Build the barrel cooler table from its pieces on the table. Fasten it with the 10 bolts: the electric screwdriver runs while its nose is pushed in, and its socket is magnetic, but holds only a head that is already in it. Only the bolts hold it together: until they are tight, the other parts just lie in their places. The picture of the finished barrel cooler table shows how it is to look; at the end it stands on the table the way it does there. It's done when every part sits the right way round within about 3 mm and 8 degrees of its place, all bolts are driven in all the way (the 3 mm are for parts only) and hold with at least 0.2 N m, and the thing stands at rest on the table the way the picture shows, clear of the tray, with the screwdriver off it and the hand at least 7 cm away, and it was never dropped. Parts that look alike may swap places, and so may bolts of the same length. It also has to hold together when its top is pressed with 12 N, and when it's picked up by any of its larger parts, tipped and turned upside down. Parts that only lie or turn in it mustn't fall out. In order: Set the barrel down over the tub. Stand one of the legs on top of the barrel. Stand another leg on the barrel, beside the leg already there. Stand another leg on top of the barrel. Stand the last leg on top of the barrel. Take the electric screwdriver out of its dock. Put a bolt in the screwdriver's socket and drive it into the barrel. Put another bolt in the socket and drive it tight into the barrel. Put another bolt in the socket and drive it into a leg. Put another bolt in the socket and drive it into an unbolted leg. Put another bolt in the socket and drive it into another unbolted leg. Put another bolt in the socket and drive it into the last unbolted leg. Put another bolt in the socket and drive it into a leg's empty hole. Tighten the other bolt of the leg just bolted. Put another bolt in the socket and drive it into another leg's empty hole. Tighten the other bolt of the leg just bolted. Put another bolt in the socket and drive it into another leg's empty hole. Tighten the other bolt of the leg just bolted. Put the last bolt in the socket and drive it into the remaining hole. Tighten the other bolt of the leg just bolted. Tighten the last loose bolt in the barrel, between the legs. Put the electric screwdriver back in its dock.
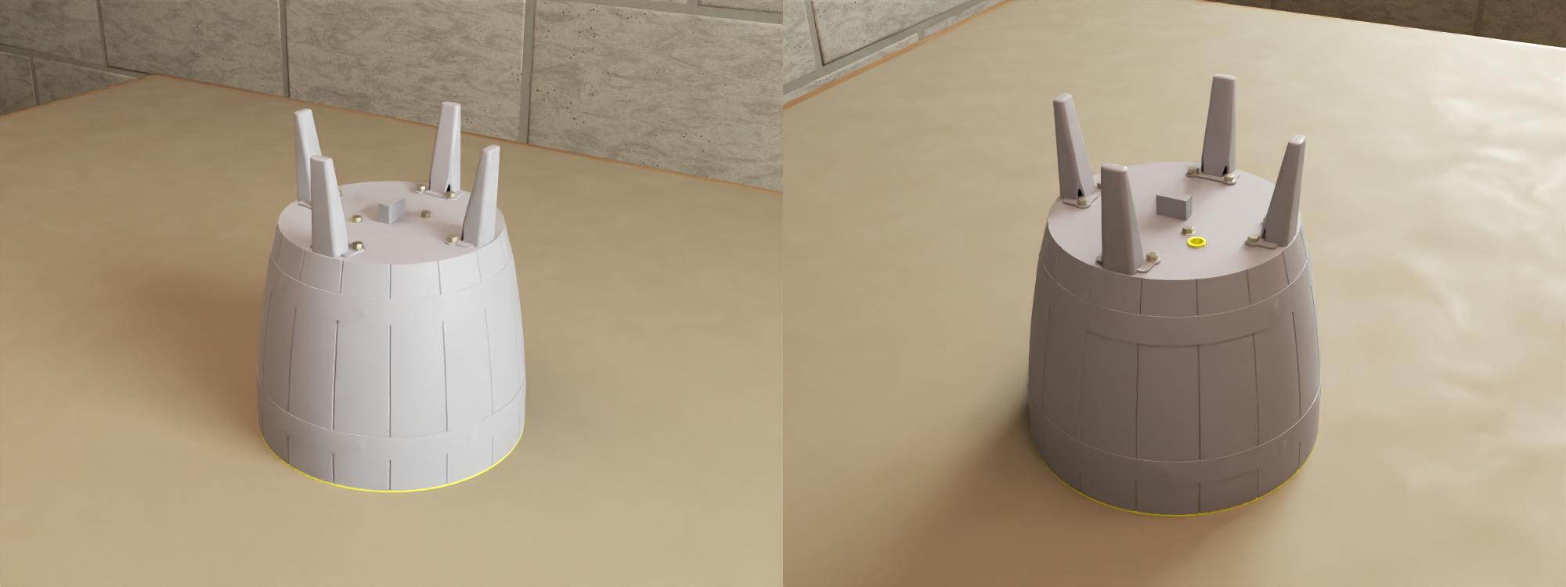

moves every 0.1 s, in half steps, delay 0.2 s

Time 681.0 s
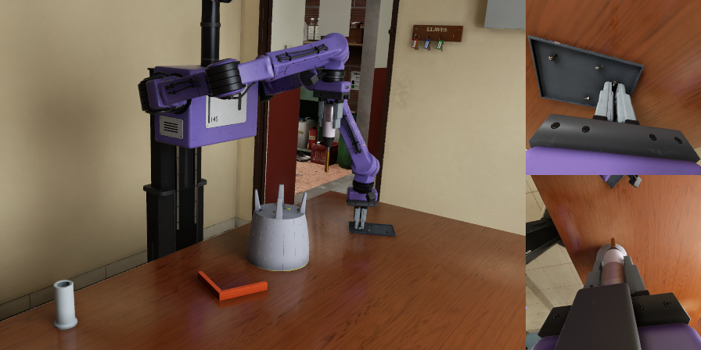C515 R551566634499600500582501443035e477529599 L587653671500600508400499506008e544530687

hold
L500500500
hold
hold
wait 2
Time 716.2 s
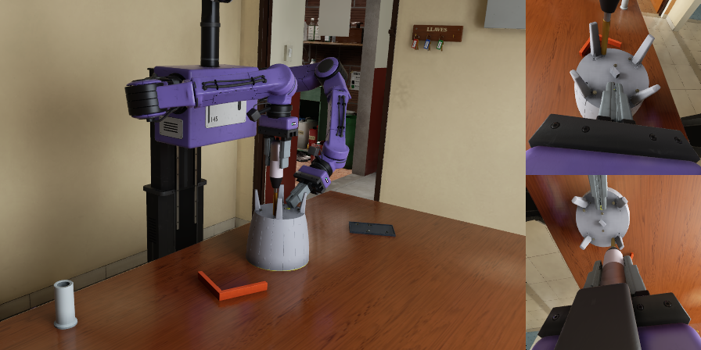C515 R513586591500600499582500443035e432541572 L526617610440558445433500574002e558531704

R504502499
R503502497
hold
hold
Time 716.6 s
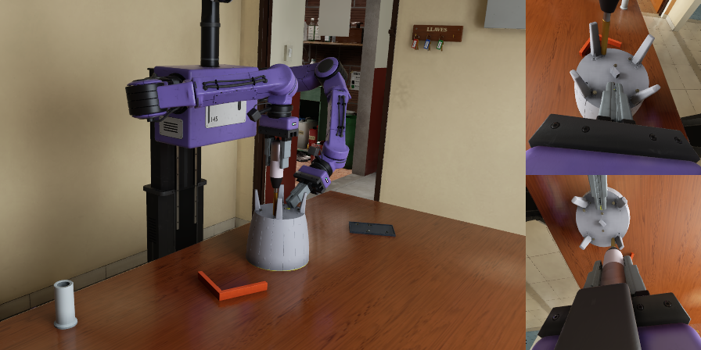C515 R513586590499600500582501443035e432541572 L526617610440558445433500574002e558531704

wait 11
R502504499
R502506499
R500508500
R500508500
R500508500
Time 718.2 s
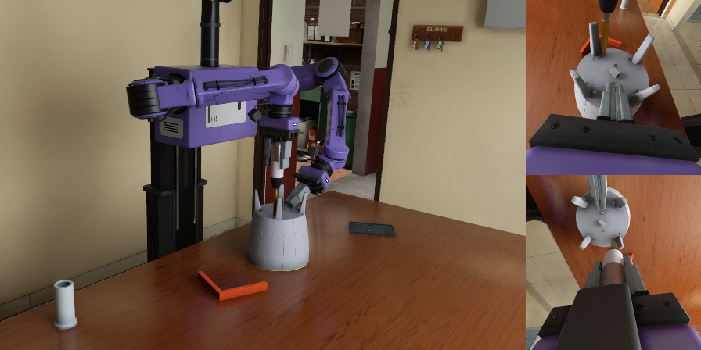C515 R513586590498600500582501443035e432541572 L526617610440558445433500574002e558531704

hold
hold
hold
hold
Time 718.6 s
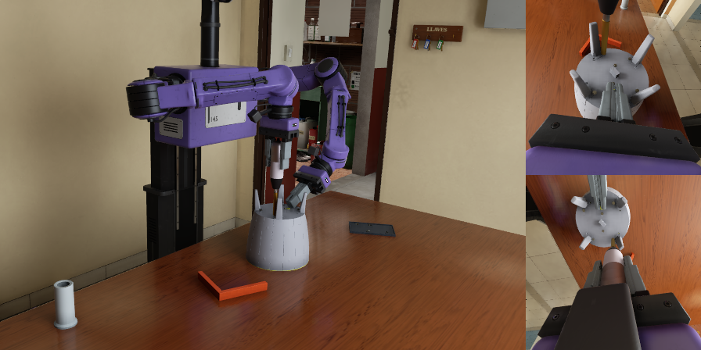C515 R513587590499600500582501443035e432542572 L526617610440558445433501574002e558531704

hold
hold
hold
hold
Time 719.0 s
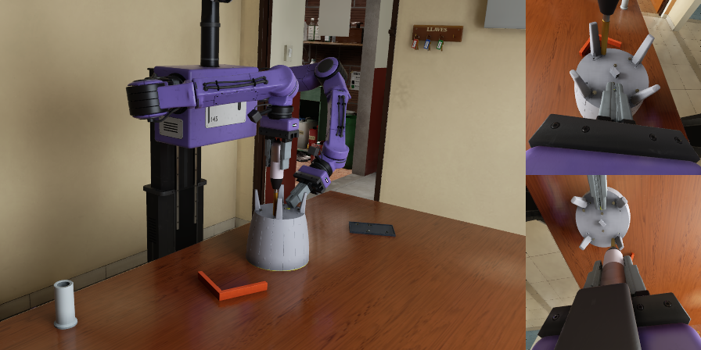C515 R513587590499600500582501443035e432542572 L526617610440558445433501574002e558531704

hold
hold
hold
R499500498
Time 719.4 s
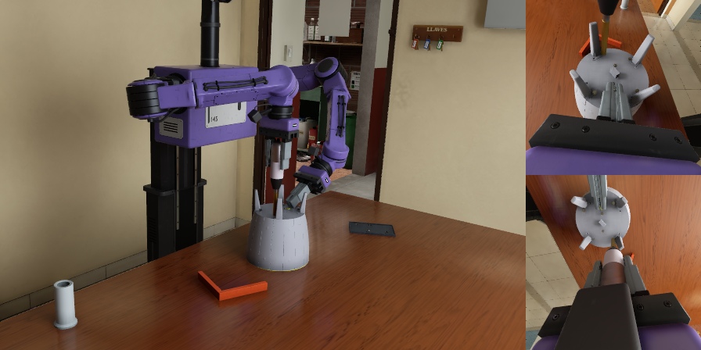C515 R513587590499600500582501443035e432542572 L526617610440558445433500574002e558531704

R499498498
hold
hold
hold
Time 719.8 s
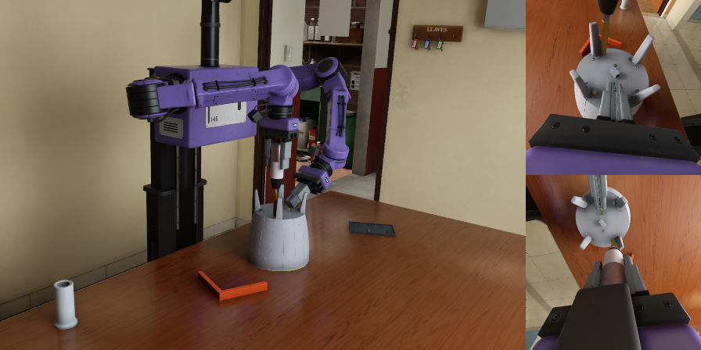C515 R513587590499600500582501443035e432541572 L526617610440558445433500574002e558531704

hold
hold
hold
hold
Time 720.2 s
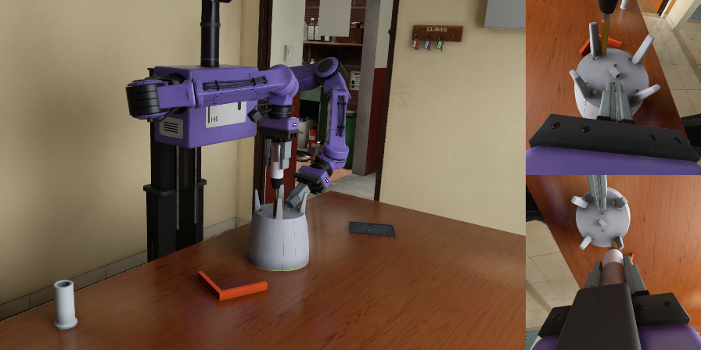C515 R513587590499600501582501443035e432541572 L526617610440558445433500574002e558531704

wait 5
R500500500
R502498499
hold
R502496499
R500494500
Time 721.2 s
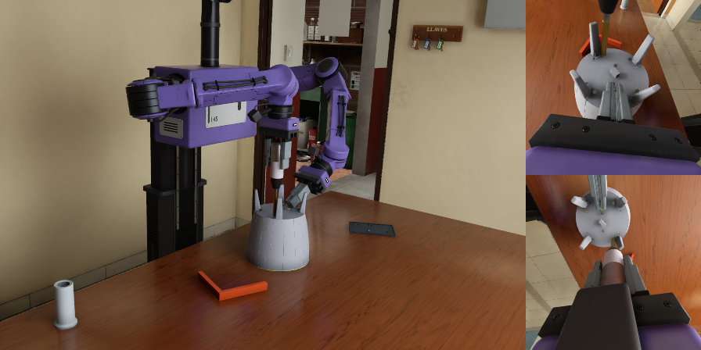C515 R513587590499600501582501443035e432541572 L526617610440558445433500574002e558531704

R500490500
R500486500
R501482502
R501486502
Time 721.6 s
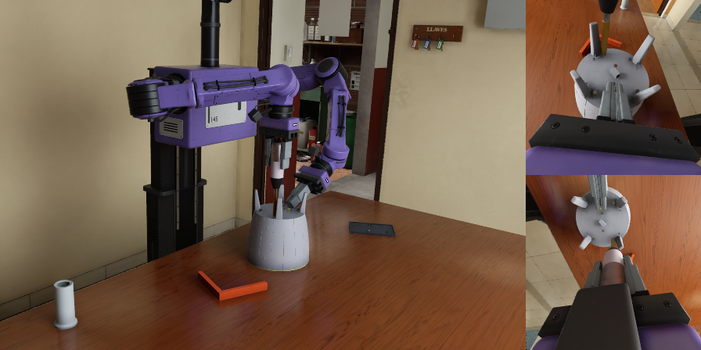C515 R513586590498600501582502443035e432541572 L526617610440558445433500574002e558531704

hold
hold
hold
hold
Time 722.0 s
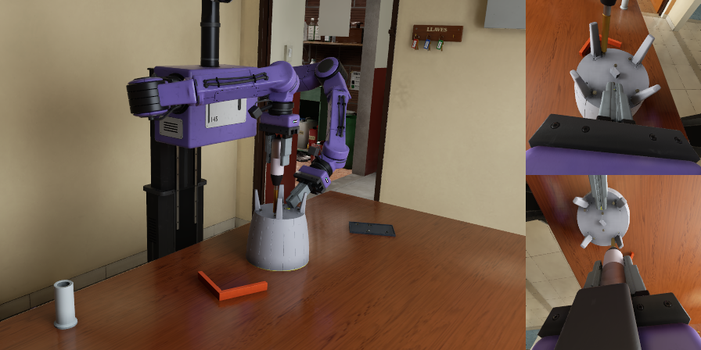C515 R513584590498600501582502443035e433540572 L526617610440558445433500574002e558531704

hold
hold
hold
hold
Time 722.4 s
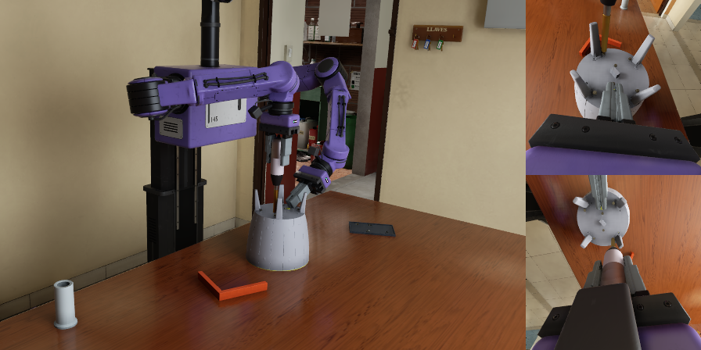C515 R513584590498600501582502443035e433540572 L526617610440558445433500574002e558531704

hold
hold
hold
hold
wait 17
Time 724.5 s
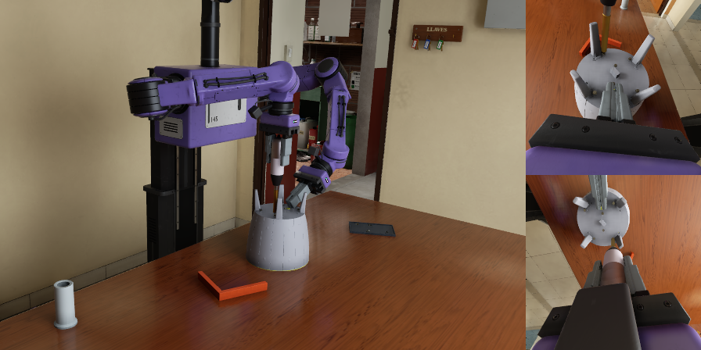C515 R513584590498600501582502443035e433540572 L526617610440558445433500574002e558531704

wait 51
R498486501 L503496505
R497462503e501490502 L512478515
R498432509 L533460531
R503408520 L557446551
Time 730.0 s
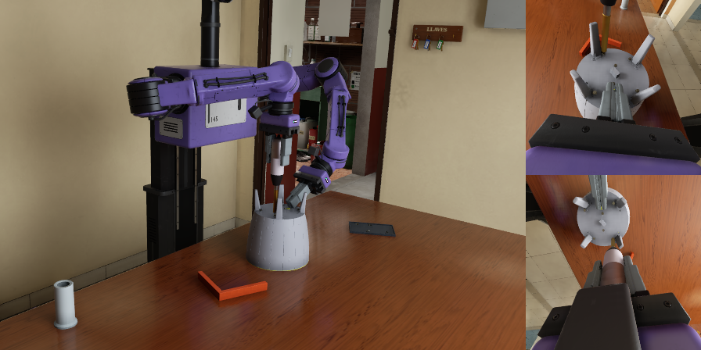C515 R513584590498600501582502443035e433540572 L526617610440558445433500574002e558531704

R518408539 L577452567505502497507
R545430563 L589468574514502490500
R567458582 L597492570525502483506
R582476592 L595512564534502479500
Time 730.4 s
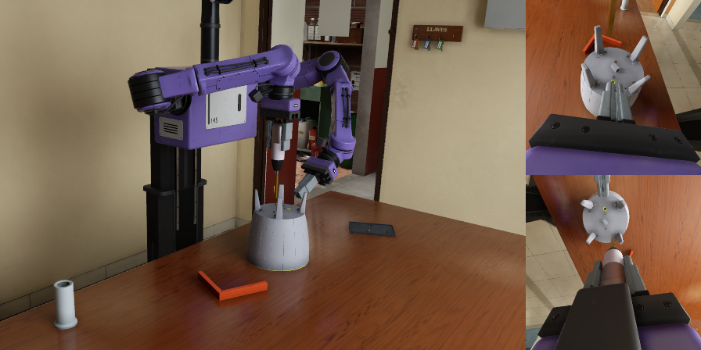C515 R514571593498600501582502443035e437534574 L535609618440559446433500574008e560523712

R587484595 L594526560539500475500
R587486597 L590532561542498472500
R586486600 L591536563544494472500
R588486601 L589536566544490470500
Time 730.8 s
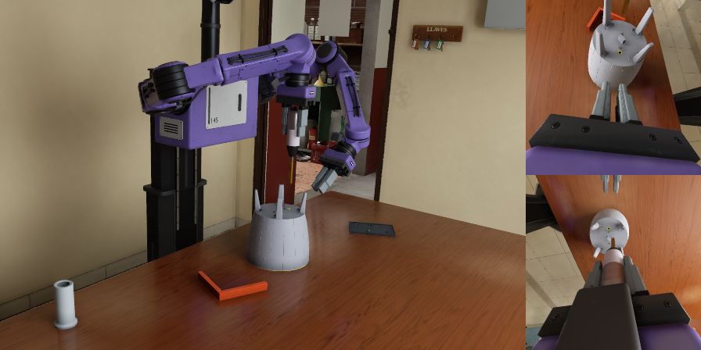C515 R525567606498600501582502443035e449531578 L548610627446572456433496574014e557517712

R587486597 L592538569542486470505
R584486592 L593542573540484471500
R575488580 L595544579538480471497
R558490565 L594546585538478471500
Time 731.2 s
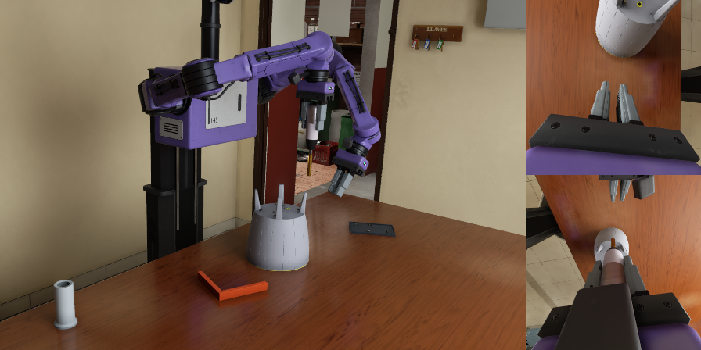C515 R541565623498600501582502443035e469528591 L564616638462589474428489568019e550513706

R541494547 L594548591534474472500
R522498527 L591550596532472473500
R510502514 L588554599526470475500
L582558601522470474500
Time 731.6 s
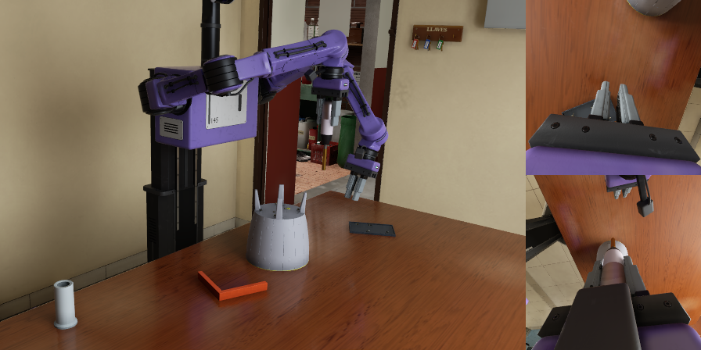C515 R550564633498600500582502443035e476527599 L577622650476596487420488558016e548513702

R499504502 L576562602518470475500
R499504502 L567564600515470478500
R498504501 L557568591510474481500
R498502501 L541572570507480486500
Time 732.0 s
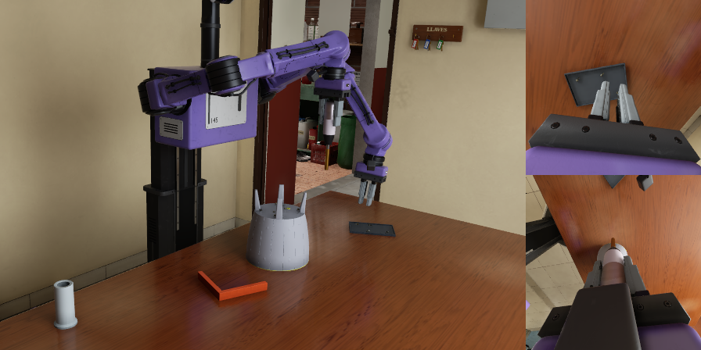C515 R551564634498600501582502443035e477527600 L591631665491600497410493543016e548516700

L524572545504488491500
R498500501 L512564522
L504548509
L501530502
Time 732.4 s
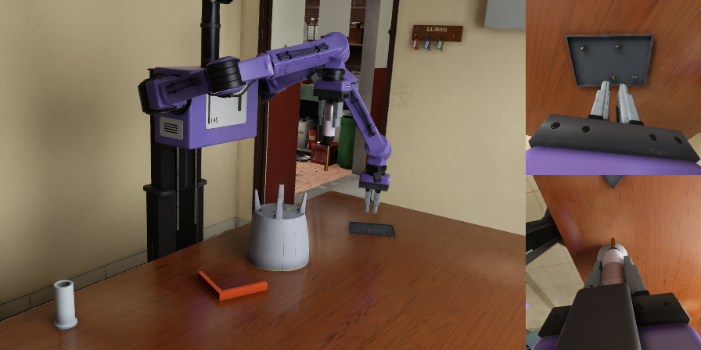C515 R551565634498600501582502443035e477528600 L598644678499600501405499531016e553524700

L499516502
L498508501
L498506501
L500506500
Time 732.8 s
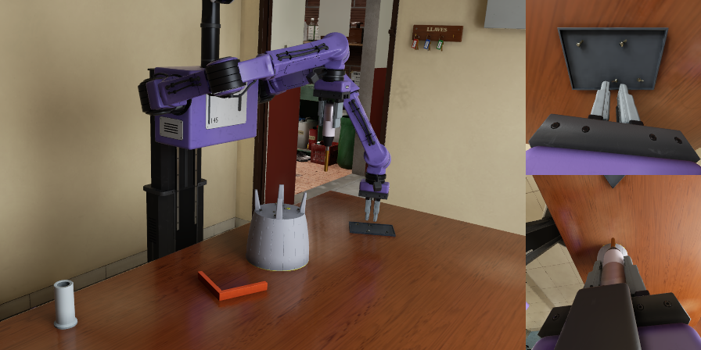C515 R551565634498600501582502443035e477528600 L599649679500600501405499530016e553527699

hold
hold
hold
hold
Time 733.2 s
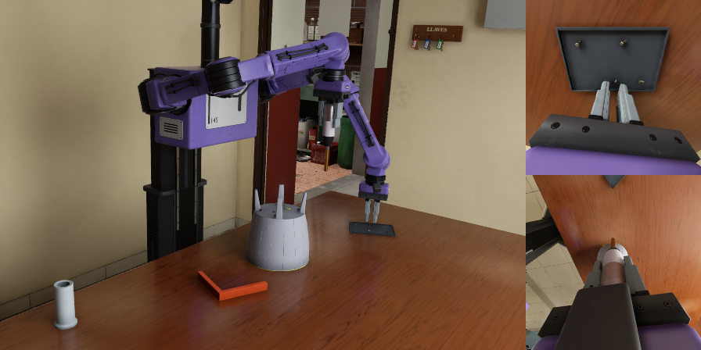C515 R551565634498600501582502443035e477528600 L599650679500600501405500530016e554528699

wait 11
L498500501
L497500497
L496502491
L495502487
L494502485
L494502485
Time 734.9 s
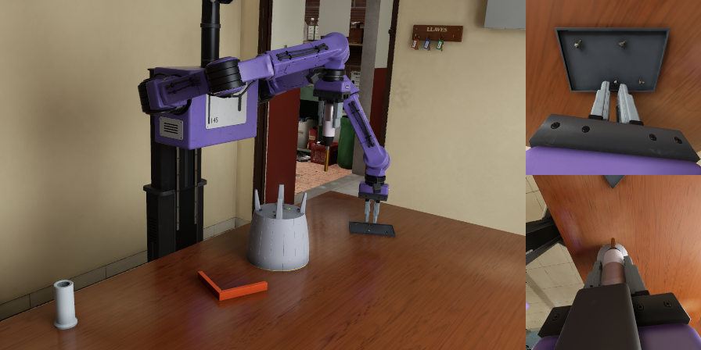C515 R551565634498600501582502443035e477528600 L599650678500600501405500530016e553528699

L492502486
L493502487
L496502491
L497504495
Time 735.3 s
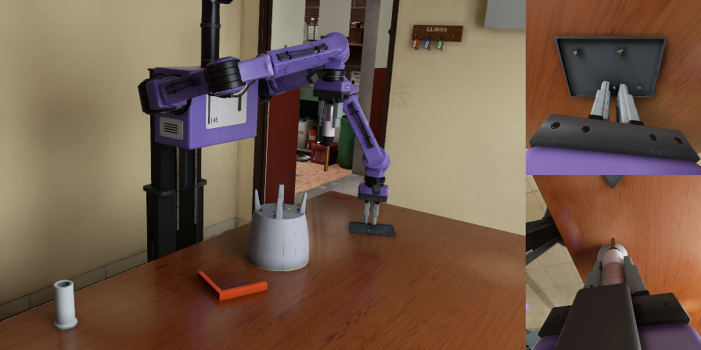C515 R551565634498600501582502443035e477528600 L598650676500600501405499530016e553529697

L499506498
L500506500
L500506500
hold
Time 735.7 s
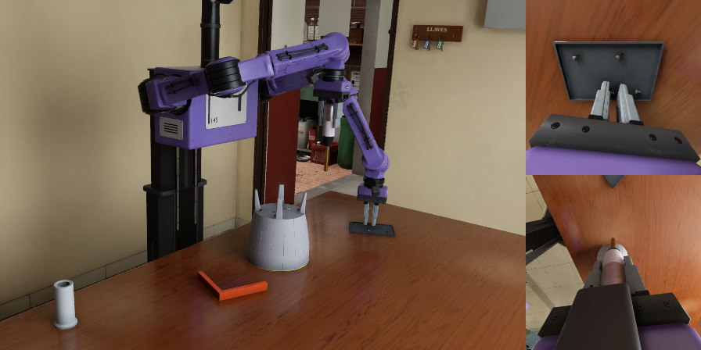C515 R551565634498600501582502443035e477528600 L597651675500600501405499530016e552529697

L498504501
L498504501
L500504500
L500504500
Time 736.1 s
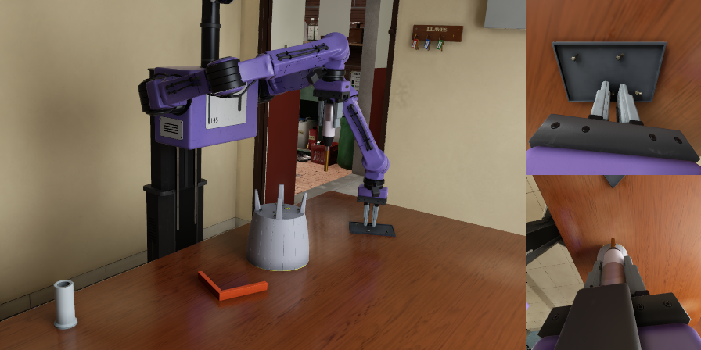C515 R551565634498600501582502443035e477528600 L597652675500600501405500530016e552530696

L500504500
L500504500500498500500
hold
hold
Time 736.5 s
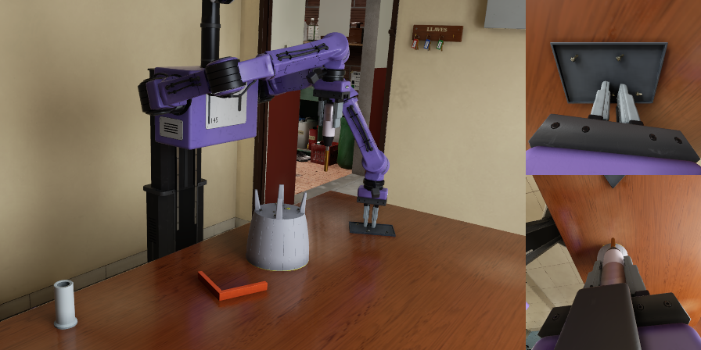C515 R551565634498600501582502443035e477528600 L597653675500600501405499530016e553531696

L501502502
hold
hold
L500500500
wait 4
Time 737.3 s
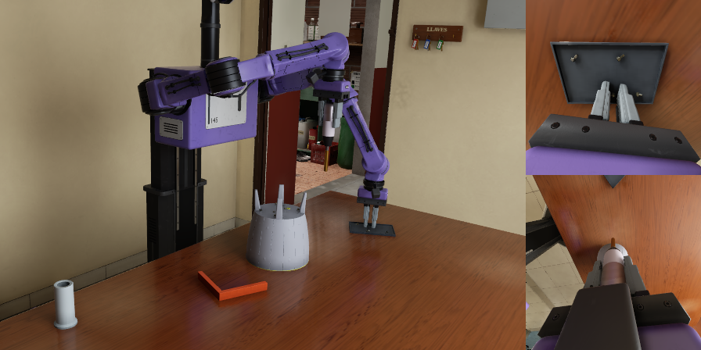C515 R551565634498600501582502443035e477528600 L597653674500600501404499529016e553531696

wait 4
L500500500500500500497
hold
L499500502500500500497
hold
hold
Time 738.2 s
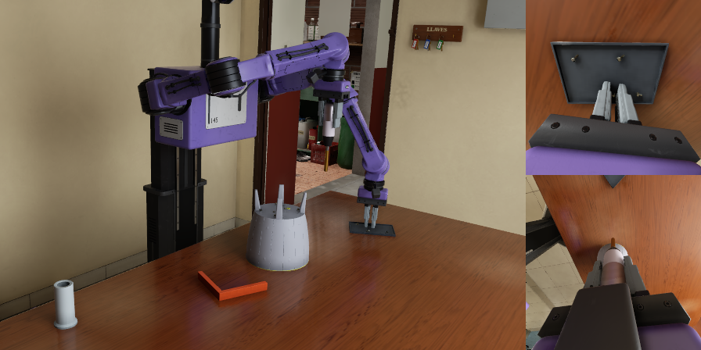C515 R551565634498600501582502443035e477528600 L597653674500600501404499529013e553531696

hold
hold
hold
L500500500
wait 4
L499498498
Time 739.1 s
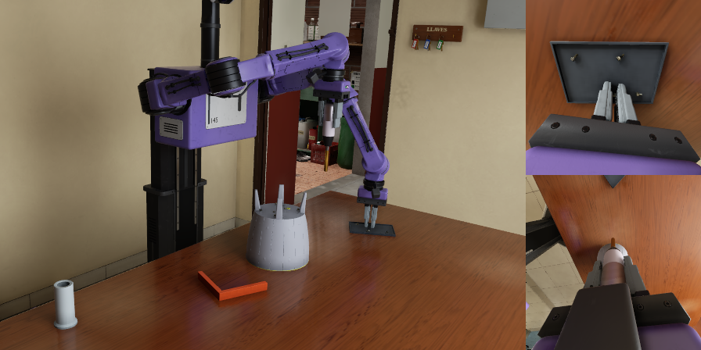C515 R551565634498600501582502443035e477528600 L597653675500600501404499529011e553531696

L497496488
L494492479
L493494473
L493496475
L495502483
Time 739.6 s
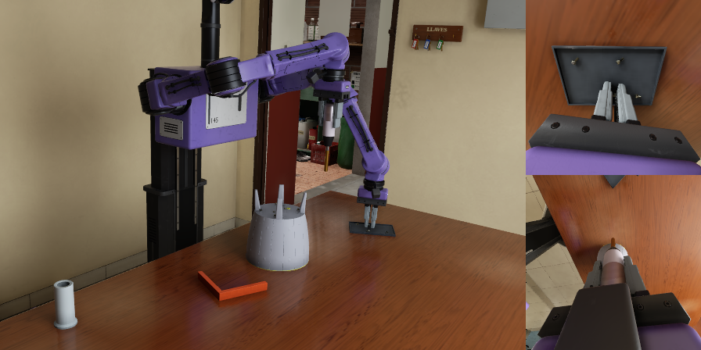C515 R551565634498600501582502443035e477528600 L597652673500600501404499529011e552531696

L499504490
hold
L500502500
hold
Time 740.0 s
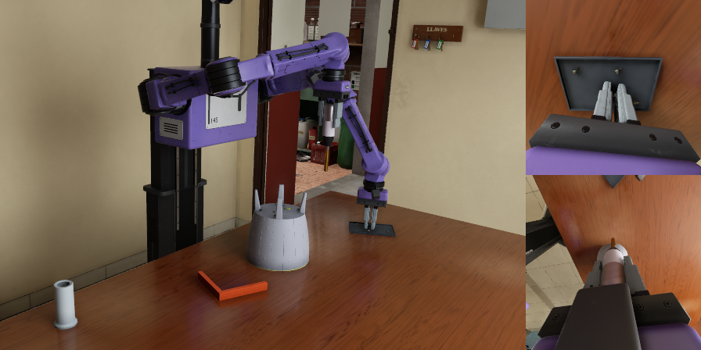C515 R551565634498600501582502443035e477528600 L596653670500600501404499529011e551532694

hold
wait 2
L500500500500500500506
hold
hold
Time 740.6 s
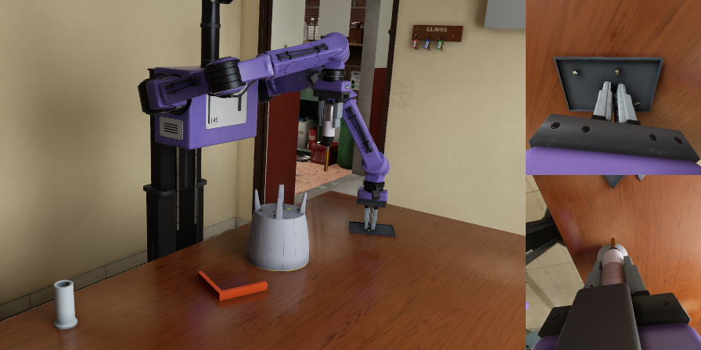C515 R551565634498600501582502443035e477528600 L596653670500600501404499529011e551532694

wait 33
L498494501
L498482501500504500500
L499472502500508500497
L501476504502518501509
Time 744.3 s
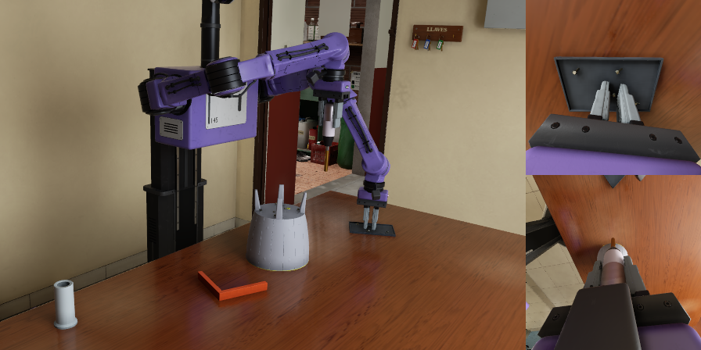C515 R551565634498600501582502443035e477528600 L596653670500600501404499529017e551532694

L503484505503528503497
L503494505503538505500
L505498505503544505500
L505500505503546503497
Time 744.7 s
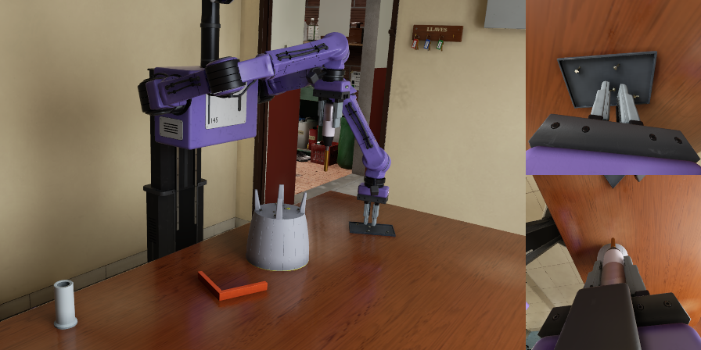C515 R551565634498600501582502443035e477528600 L597649670499600503409498542010e551530695

L503498505503548503500
L505498505502548501504
L505498505502548501500
L505498505500548500500
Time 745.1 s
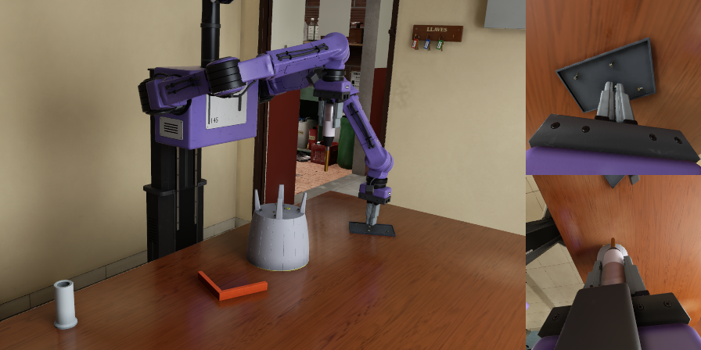C515 R551565634498600501582502443035e477528600 L598649671498600504421496561005e552530696

L505498505499548498500
L505498503499548496500
L505498503499546496500
L505498503498546494500
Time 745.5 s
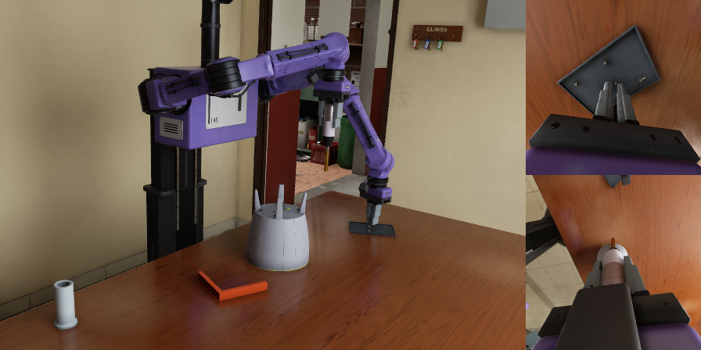C515 R551565634498600501582502443035e477528600 L599649671499600505440495580008e554530698

L507498504497546495500
L507498504496542493500
L507498504498538492500
L505498503498530494500
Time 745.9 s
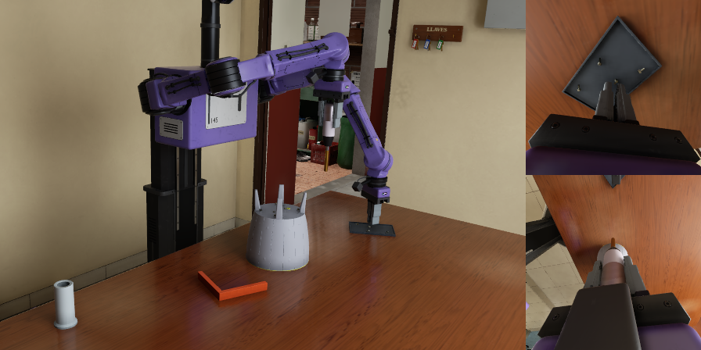C515 R551565634498600501582502443035e477528600 L599649671503600504462498593008e554529699

L502500501498522494500
L501502502499514496500
L500504500499508498500
L500504500
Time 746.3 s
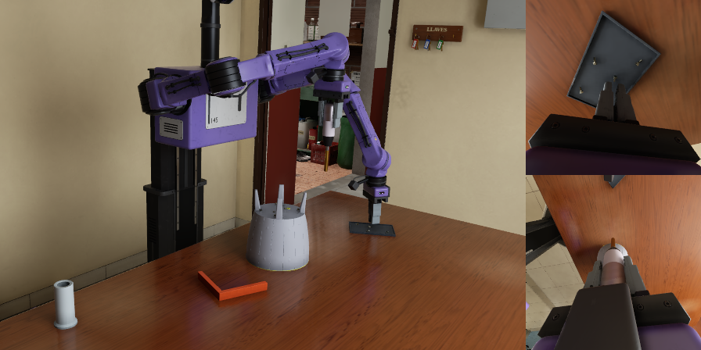C515 R551565634498600501582502443035e477528600 L600649672508600502479500598008e555528701

L500506500
L500506500
hold
hold
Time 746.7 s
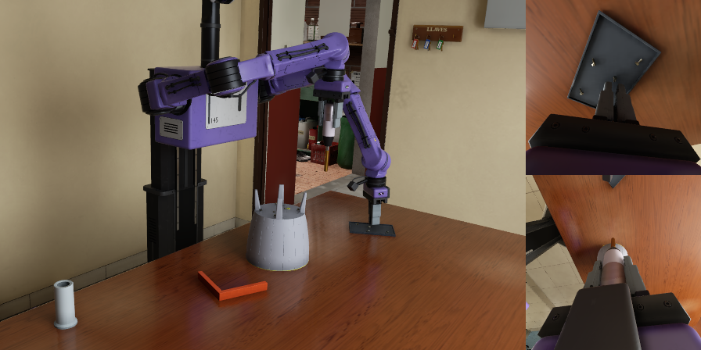C515 R551565634498600501582502443035e477528600 L600649672508600501481500598008e555528701

L498502501
hold
L498500501
hold
hold
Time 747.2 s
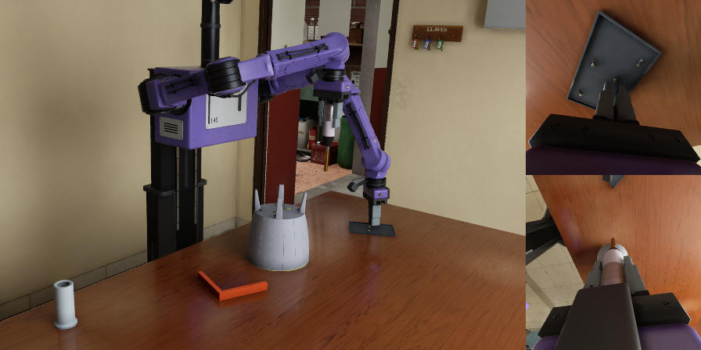C515 R551565634498600501582502443035e477528600 L600650672508600502481500598008e555529701

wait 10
L500500500500498500500
L498502501500494500500
L498504501
L498506501
L500506500
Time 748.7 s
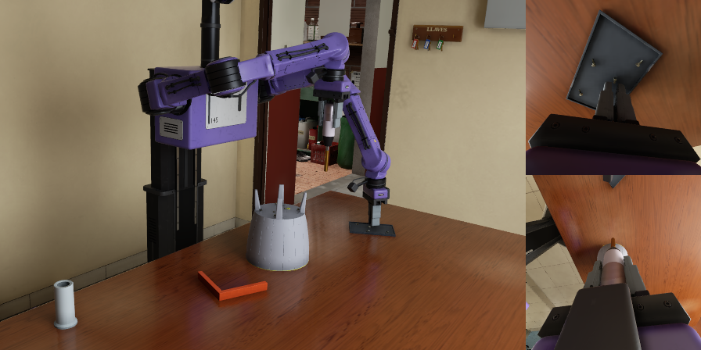C515 R551565634498600501582502443035e477528600 L600650672508600502479500598008e555529701

L501506502
L501506502
L500506500
hold
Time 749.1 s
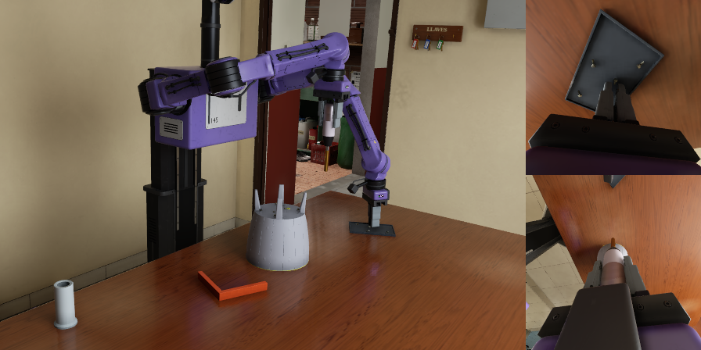C515 R551565634498600501582502443035e477528600 L600651672508600502478500598008e555530700

L500504500
L498504501
L498504501
L498504501
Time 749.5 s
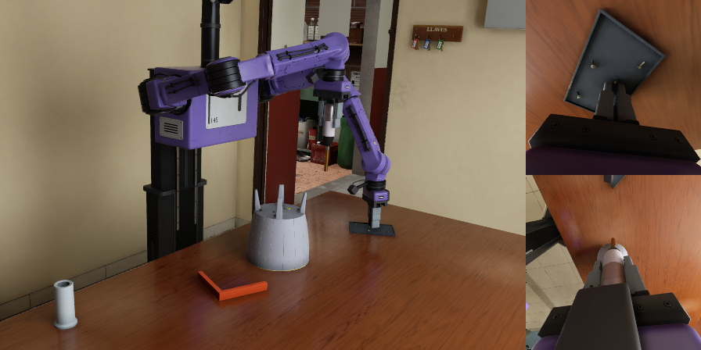C515 R551565634498600501582502443035e477528600 L600652672508600502478500598008e556531700

hold
L500504500
hold
L500500500
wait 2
